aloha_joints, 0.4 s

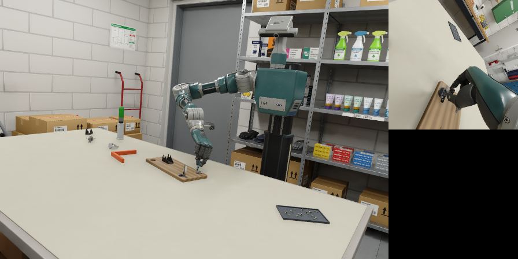R joints 56 62 -80 115 70 -36 -26, 472 -116 58, 25 -2 -97, 28 96 5, 0, tips 15 35 124, 16 58 125, 6 44 65, -10 42 57, -21 41 52. Torso joints 679. Base. Camera 1480 583 420, -79 -59 -18, -61 79 9
[0.971, 1.076, -1.401, 1.999, 1.217, -0.635, -0.452, 0.00, 0.015, 0.035, 0.124, 0.016, 0.058, 0.125, 0.006, 0.044, 0.065, -0.010, 0.042, 0.057, -0.021, 0.041, 0.052, 0.679, 0.000, 0.000, 0.000]

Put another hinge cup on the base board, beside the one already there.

[1.005, 1.033, -1.393, 1.868, 1.520, -0.714, -0.626, 0.00, 0.016, 0.042, 0.122, 0.017, 0.051, 0.123, 0.006, 0.044, 0.064, -0.010, 0.042, 0.057, -0.021, 0.040, 0.053, 0.679, 0.000, 0.000, 0.000]
